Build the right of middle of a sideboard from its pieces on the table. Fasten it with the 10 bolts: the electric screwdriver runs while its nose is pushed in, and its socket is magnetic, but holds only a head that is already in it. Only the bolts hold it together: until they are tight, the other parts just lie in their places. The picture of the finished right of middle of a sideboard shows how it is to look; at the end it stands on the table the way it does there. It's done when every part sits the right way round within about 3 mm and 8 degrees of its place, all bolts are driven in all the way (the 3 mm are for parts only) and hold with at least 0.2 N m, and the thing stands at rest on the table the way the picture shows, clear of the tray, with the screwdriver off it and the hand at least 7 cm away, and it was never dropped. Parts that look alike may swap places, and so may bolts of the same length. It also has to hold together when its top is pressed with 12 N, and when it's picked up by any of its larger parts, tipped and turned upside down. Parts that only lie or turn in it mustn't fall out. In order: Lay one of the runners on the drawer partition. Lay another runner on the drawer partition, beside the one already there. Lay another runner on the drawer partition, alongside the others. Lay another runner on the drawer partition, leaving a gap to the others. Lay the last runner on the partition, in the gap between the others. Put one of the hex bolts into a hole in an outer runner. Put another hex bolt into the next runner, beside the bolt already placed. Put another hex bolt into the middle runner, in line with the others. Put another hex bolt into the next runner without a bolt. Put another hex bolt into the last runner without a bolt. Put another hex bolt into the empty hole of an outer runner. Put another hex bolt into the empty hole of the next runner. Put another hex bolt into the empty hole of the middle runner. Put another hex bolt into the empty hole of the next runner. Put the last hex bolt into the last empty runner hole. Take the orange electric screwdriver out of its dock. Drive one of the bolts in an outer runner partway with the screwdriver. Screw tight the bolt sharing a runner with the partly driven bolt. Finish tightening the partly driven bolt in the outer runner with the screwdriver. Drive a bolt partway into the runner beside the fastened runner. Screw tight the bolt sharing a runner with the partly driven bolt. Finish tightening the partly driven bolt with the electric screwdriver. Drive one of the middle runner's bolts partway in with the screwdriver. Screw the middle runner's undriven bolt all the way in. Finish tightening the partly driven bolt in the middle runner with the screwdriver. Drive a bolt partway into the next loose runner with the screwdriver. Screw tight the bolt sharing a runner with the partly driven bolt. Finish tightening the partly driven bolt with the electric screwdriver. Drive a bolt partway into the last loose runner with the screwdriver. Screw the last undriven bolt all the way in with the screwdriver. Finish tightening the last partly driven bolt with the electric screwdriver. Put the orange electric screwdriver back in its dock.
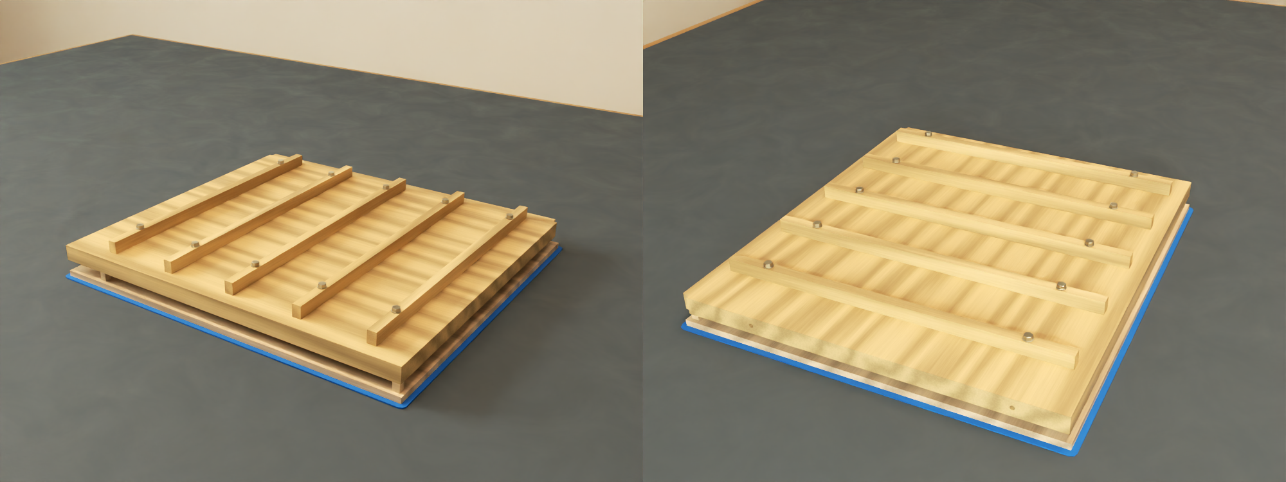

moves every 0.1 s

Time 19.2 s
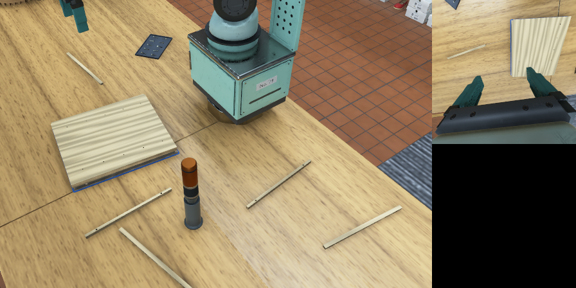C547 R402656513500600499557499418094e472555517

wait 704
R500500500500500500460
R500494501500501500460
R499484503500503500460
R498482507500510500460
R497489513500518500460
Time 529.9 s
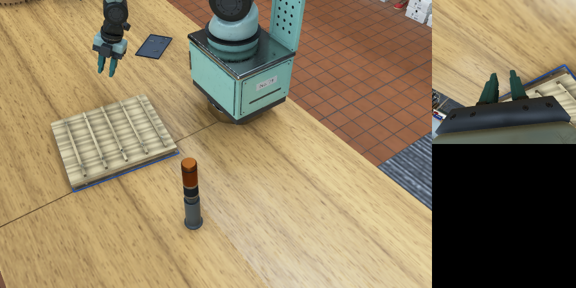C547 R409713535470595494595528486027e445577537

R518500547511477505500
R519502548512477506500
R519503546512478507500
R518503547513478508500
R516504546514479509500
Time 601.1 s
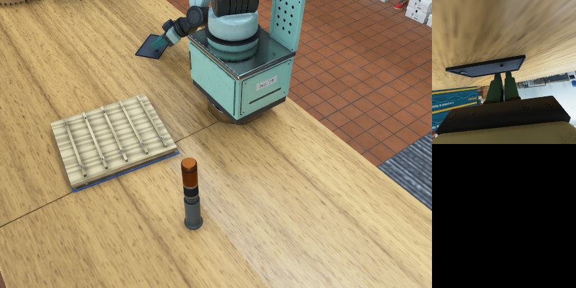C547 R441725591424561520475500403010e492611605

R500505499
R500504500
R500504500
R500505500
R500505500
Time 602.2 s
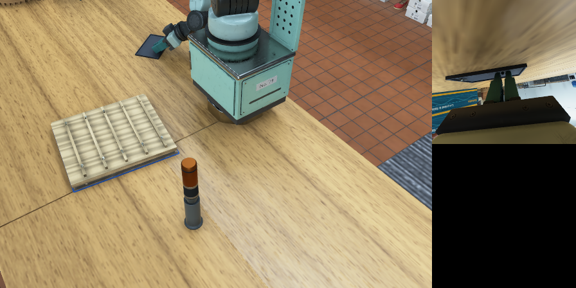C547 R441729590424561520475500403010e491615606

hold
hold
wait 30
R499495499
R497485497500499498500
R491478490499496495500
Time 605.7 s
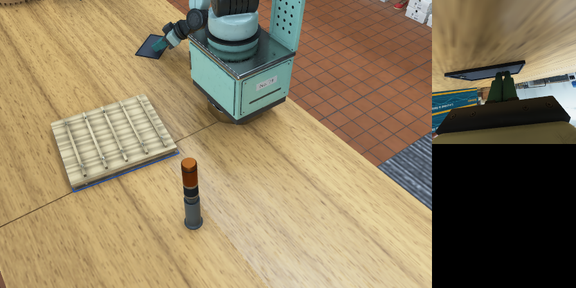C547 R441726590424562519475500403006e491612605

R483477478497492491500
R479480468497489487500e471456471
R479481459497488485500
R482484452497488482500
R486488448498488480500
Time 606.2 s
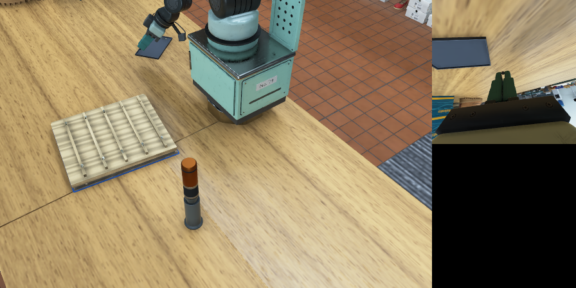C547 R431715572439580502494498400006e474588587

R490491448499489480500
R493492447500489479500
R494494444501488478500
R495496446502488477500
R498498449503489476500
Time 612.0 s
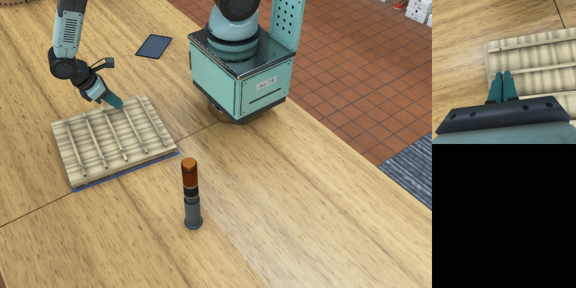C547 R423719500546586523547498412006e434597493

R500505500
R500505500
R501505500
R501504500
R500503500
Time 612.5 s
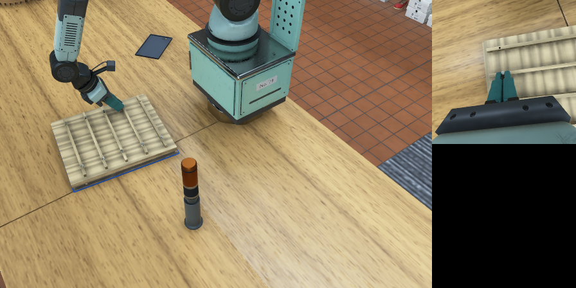C547 R423722500546586523547498412006e433599493

R500503500
R500503500
R500502500
R500502500
hold
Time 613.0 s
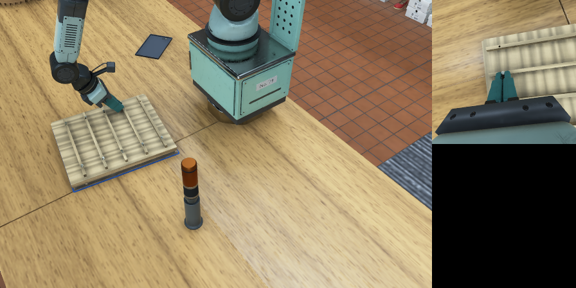C547 R423723500546586523547498412006e432600492

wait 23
R501502501
hold
hold
hold
hold
hold
hold
hold
hold
hold
hold
hold
hold
hold
hold
hold
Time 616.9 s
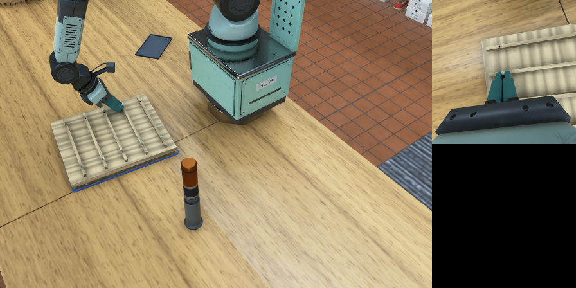C547 R423723500546586523547498412006e432600493

hold
hold
hold
hold
hold
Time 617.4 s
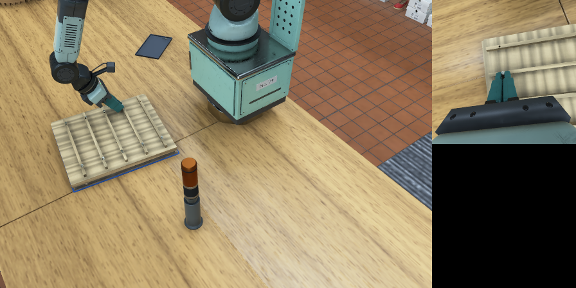C547 R423723500546586523547498412006e432600493

hold
hold
hold
hold
hold
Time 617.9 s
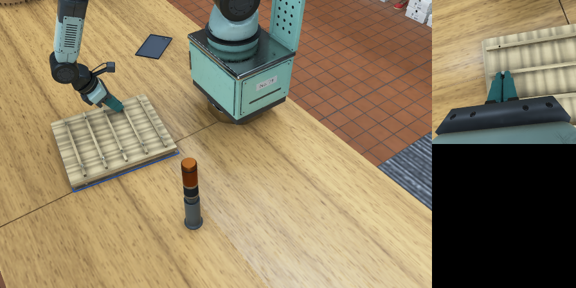C547 R423723500546586523547498412006e432600493

R500502502
hold
hold
R500502502
hold
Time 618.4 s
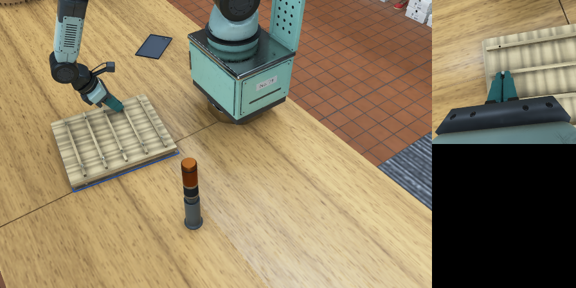C547 R423723500546586523547498412006e432600493

hold
hold
hold
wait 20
R501501500
hold
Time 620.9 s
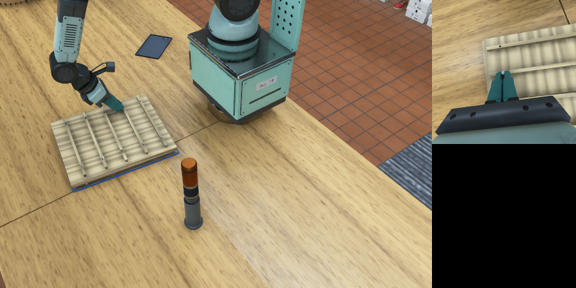C547 R423723500546586523547498412006e432600493

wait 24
R501502500
hold
hold
hold
hold
hold
hold
hold
hold
hold
hold
hold
hold
hold
hold
hold
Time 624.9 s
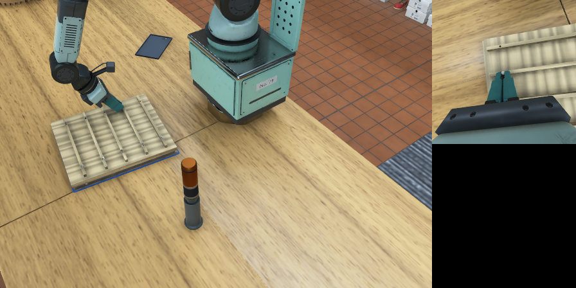C547 R423723500546586523547498412006e432600493

hold
hold
hold
hold
hold
hold
hold
hold
hold
hold
hold
hold
R502502499
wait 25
R501502499500500500514
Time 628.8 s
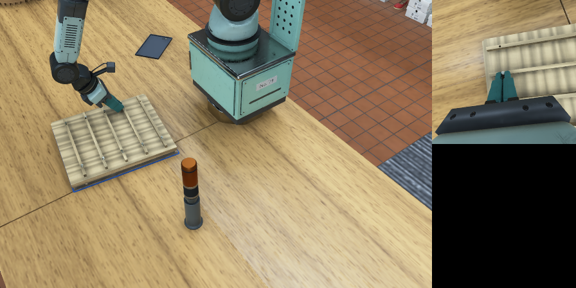C547 R423723500546586523547499412006e432600492

R501502499500500500510
hold
R501501500
hold
hold
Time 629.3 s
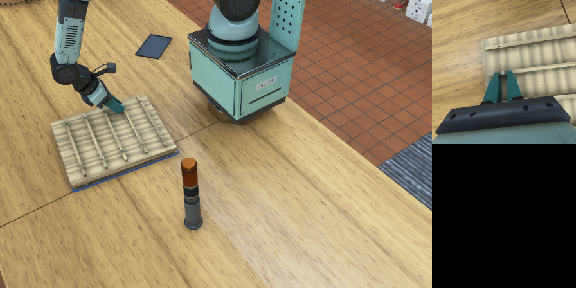C547 R423723499546586523547499412016e432600492

hold
hold
hold
hold
hold
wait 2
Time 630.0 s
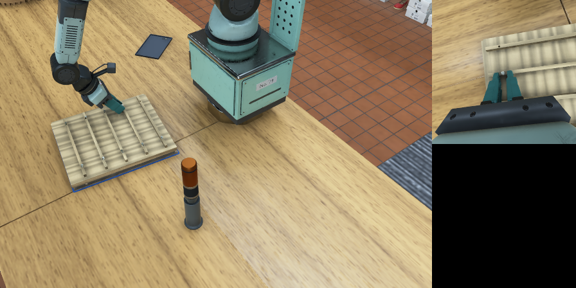C547 R423723499546586523547499412016e432600492

hold
hold
hold
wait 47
R500499500
R500491501
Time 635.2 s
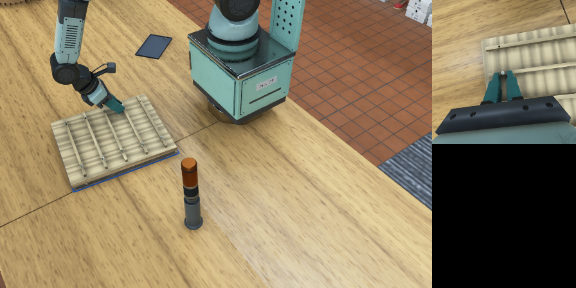C547 R424723500546586523547498412016e432600492

R500480502
R501471507500501503500
R504467514501502506511
R506468526502503511500
R507472536503504514500
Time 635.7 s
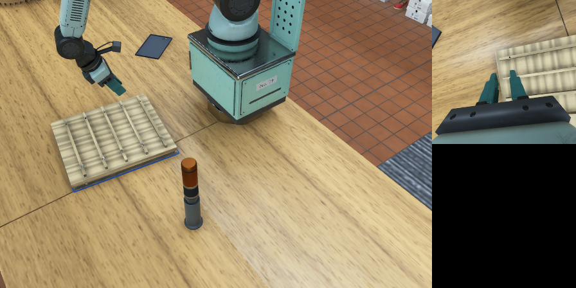C547 R425707508536590524544506410027e440584495

R507476544503505516500
R506480546502506517500
R505482550502506518500
R503485551502505518500
R501488550501505518500
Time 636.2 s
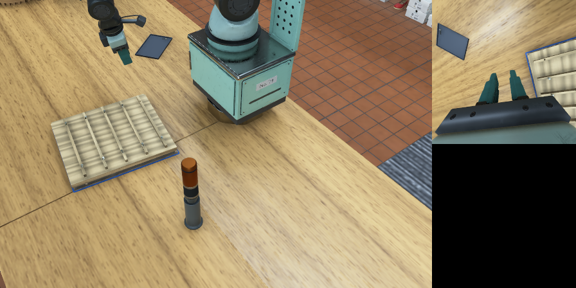C547 R428698534508597525530521407027e454568504

R499489551501506518500
R499492550501506518500
R501495550500505518500
R504497550500505517500
R506499549499505517500
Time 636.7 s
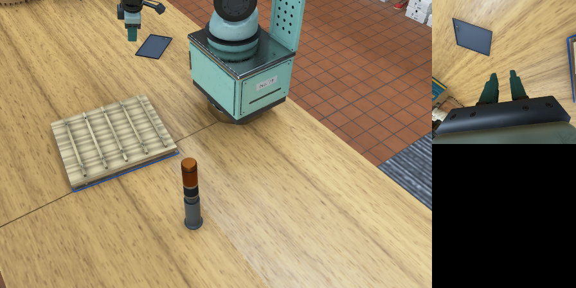C547 R429695561478594525511528405027e458563520

R507501548499505517500
R508503547499505517500
R510505548498505516500
R512507549497505516500
R513509548497504517500
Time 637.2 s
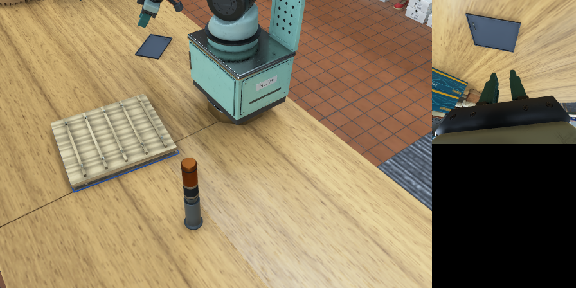C547 R435697588453584525494525403027e460567549

R515512545497504518500
R519516542497505519500e509535561
R521520538496505519500
R521526532496504518500
R519531525496503515500
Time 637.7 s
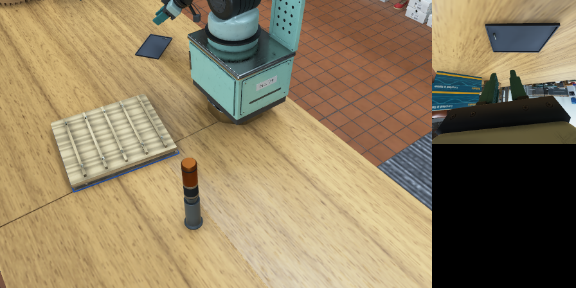C547 R445708608429566525479514403027e467587582

R514533516497501510500
R507531508499501506500
R502526502
R501520500
R500512500500500500500
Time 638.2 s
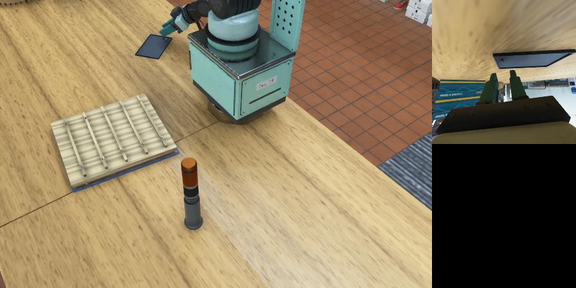C547 R448722611425561525477511403027e470607595

R500506500
hold
hold
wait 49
R500501500500500500483
R500503500
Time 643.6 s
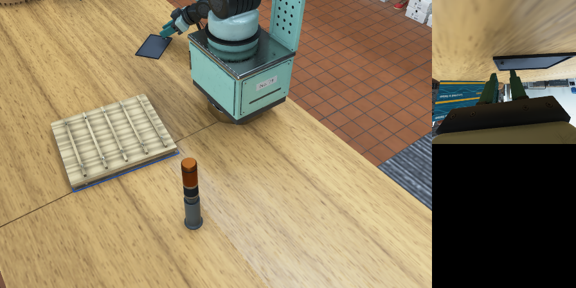C547 R448723611425561525477511403027e470609596

R499505500
R499505500
R500505500
R500505501
R500505501
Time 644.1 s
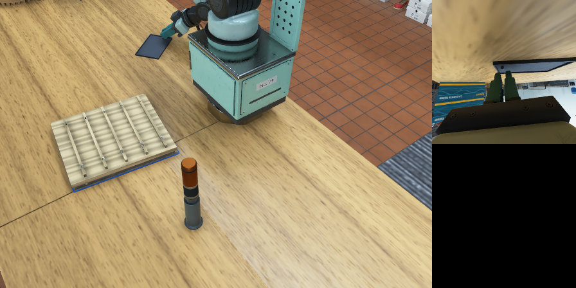C547 R448726611425561525477511403010e470611596

R500504501
R500504500
R500504500
R500503500
hold
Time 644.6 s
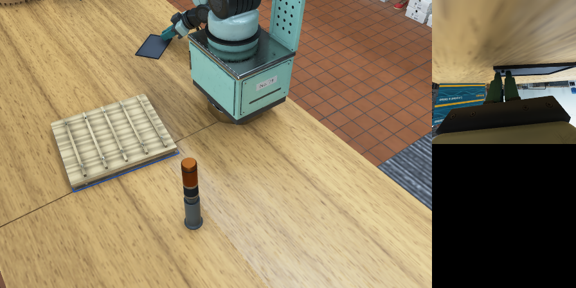C547 R448728611424561525477511403010e470613597

R500500499
R500500499500500500490
hold
hold
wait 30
R500494498500499499500
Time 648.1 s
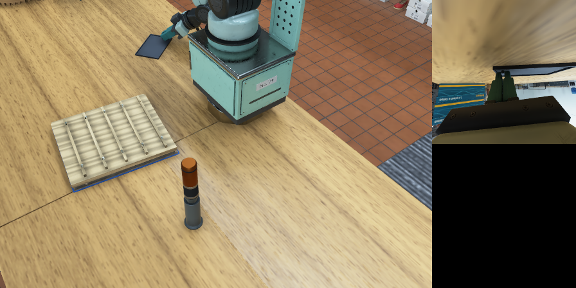C547 R448728611424561525477511403006e470613597

R499485495501499497500
R495480485502499492500
R490480472504497486500
R487481462505496481500
R485483457505496479500
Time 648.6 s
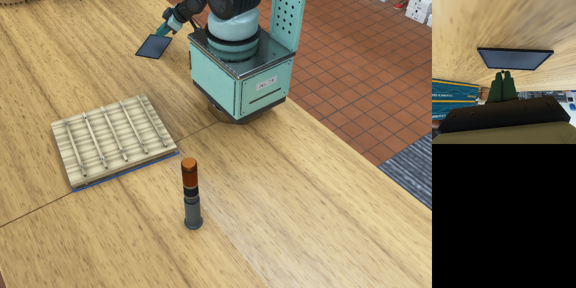C547 R444719600436573525484519403006e459597582

R485485455504495479500
R483487452504495479500
R484489452503495479500
R484491452503494479500
R487492451502494479500
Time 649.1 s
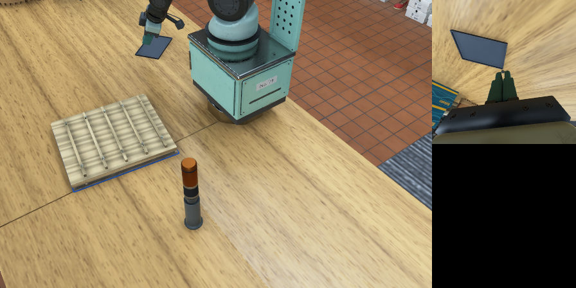C547 R435712575466591526503528404006e446579544

R492494451502494480500
R497496448501494480500
R500498446501494480500
R505500446500494480500
R509501445499494480500
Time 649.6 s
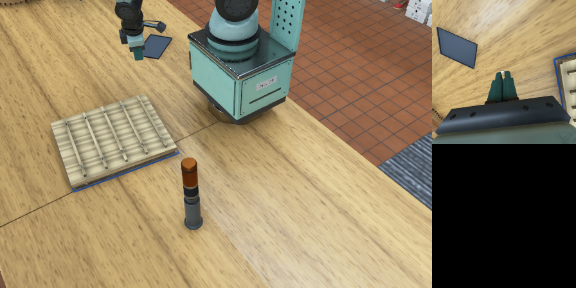C547 R434710547498597525524525406006e445575510

R510502445499494480500
R509502445498494480500
R505504447498493479500
R500506452497494480500
R498507456497495481500
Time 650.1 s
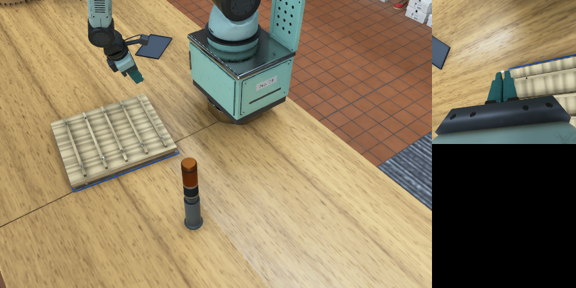C547 R437711518531592524542510410006e444581493

R497507463497496485500
R497509474498497489500
R498512486498499494500
R499511495499500498500
R499508499
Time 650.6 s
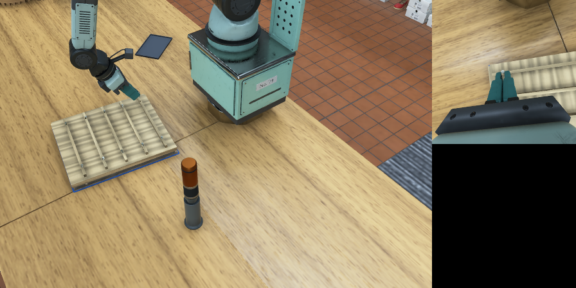C547 R436716506546586523546499411006e439590490

R500504501
hold
hold
hold
R500500500
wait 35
R500502500
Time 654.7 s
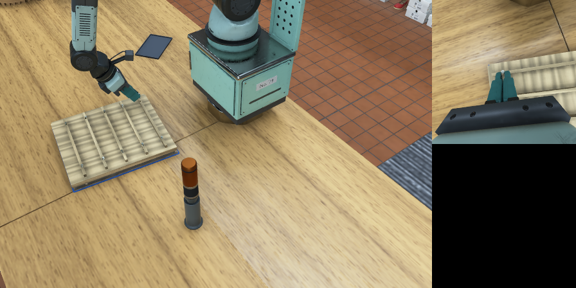C547 R436717506546586523546499411006e438591490

R500505500
R499506500
R499505500
R500504500
R500504500
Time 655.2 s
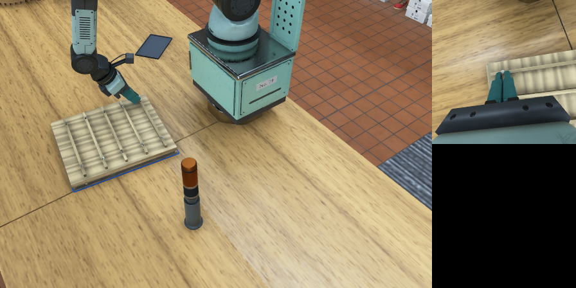C547 R436720506546586523546499411006e437593490

R500504500
R500504500
R501504500
R501504500
R501504500
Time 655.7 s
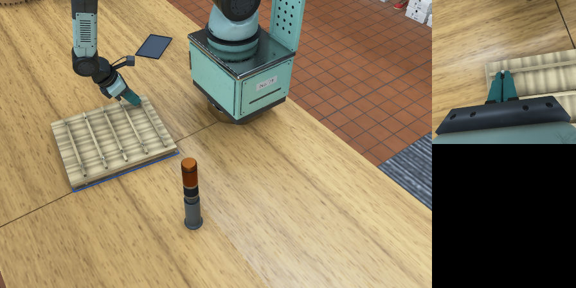C547 R436722506545586523546499411006e436594489

R500503500
R500502500
hold
R500502500
hold
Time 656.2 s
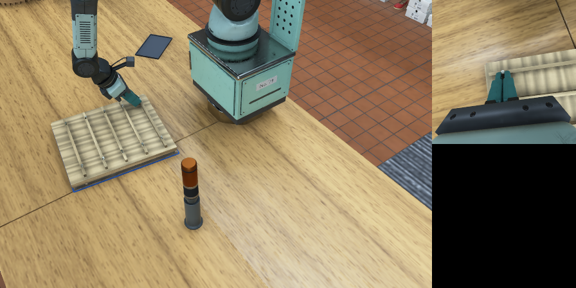C547 R436723506546586523546499411006e436595489

hold
hold
hold
hold
hold
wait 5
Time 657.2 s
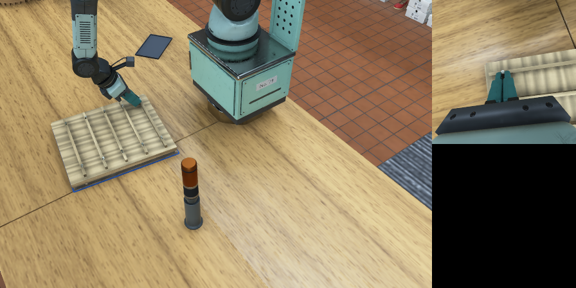C547 R436723506546586523546499411006e436595489

hold
hold
hold
hold
hold
hold
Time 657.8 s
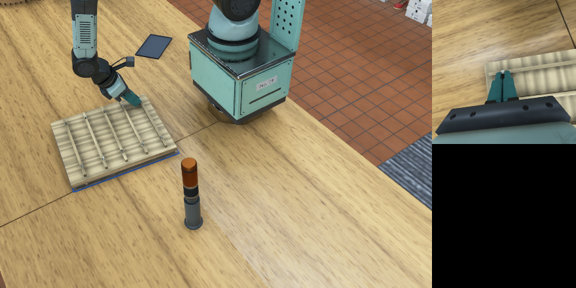C547 R436723506546586523546499411006e436595489

hold
hold
hold
hold
hold
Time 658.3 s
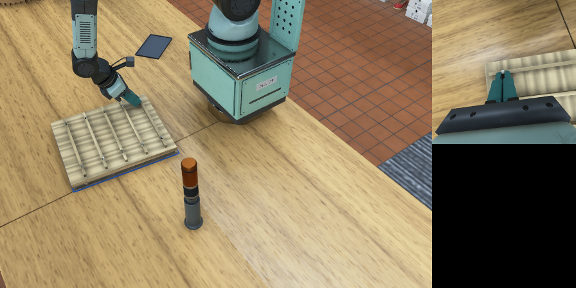C547 R436723506546586523546499411006e436595489

R499502500
R499502499
R499502499
hold
hold
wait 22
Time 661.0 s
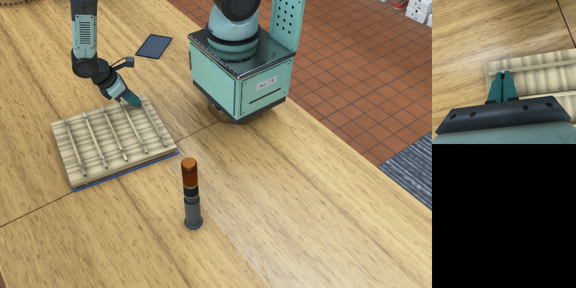C547 R436723506546586523546499411006e436596489

R499501500499500500514
R499501500499500500510
hold
R500500499500500501500
hold
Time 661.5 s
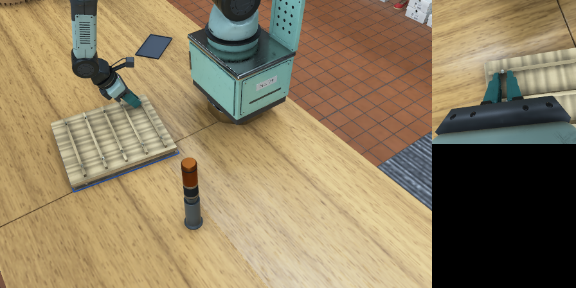C547 R436723506546586523546499411016e436596489

R500500500
hold
hold
hold
hold
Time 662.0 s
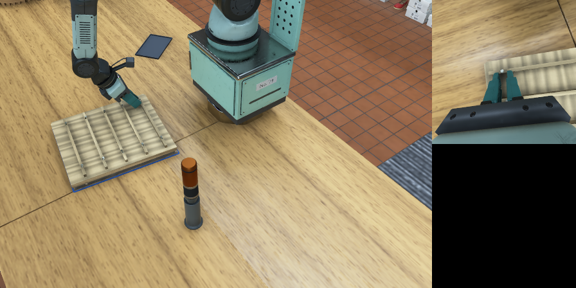C547 R436723506546586523546499411016e436596489

hold
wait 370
R500497500
R501487499
R503478494
R508472485499500502500
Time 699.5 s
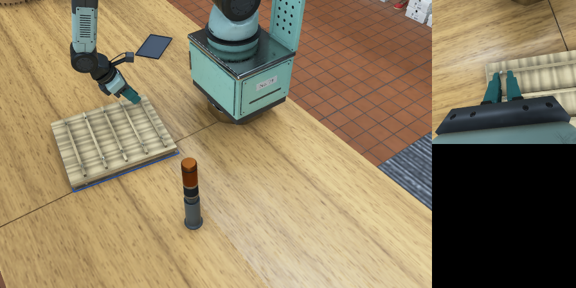C547 R437717504545586522547499411016e438591489

R513470475498499503540
R515466467497499504500
R516464465497499504500
R516463465497499504500
R517463465497499504500
